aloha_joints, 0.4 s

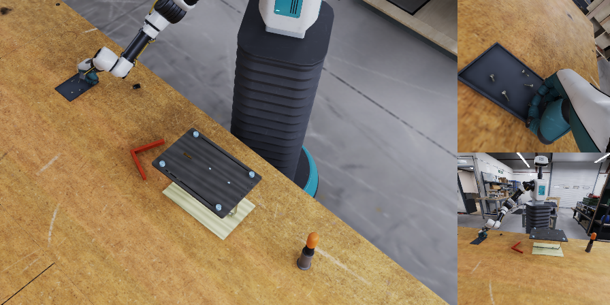R joints -12 48 52 15 -58 108, 142 -741 -1, 0 -2 -100, -43 -90 2, 0, tips 18 39 106, 19 53 108, 7 43 69, -10 41 61, -21 40 55. Torso joints 436. Base. Camera 1526 87 1703, -57 -10 -81, -23 97 5
[-0.210, 0.831, 0.905, 0.266, -1.020, 1.889, 0.00, 0.018, 0.039, 0.106, 0.019, 0.053, 0.108, 0.007, 0.043, 0.069, -0.010, 0.041, 0.061, -0.021, 0.040, 0.055, 0.436, 0.000, 0.000, 0.000]

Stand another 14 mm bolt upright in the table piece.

[-0.245, 0.852, 0.959, 0.288, -1.044, 1.905, 0.00, 0.018, 0.041, 0.105, 0.019, 0.051, 0.107, 0.007, 0.043, 0.069, -0.010, 0.041, 0.061, -0.021, 0.040, 0.055, 0.436, 0.000, 0.000, 0.000]
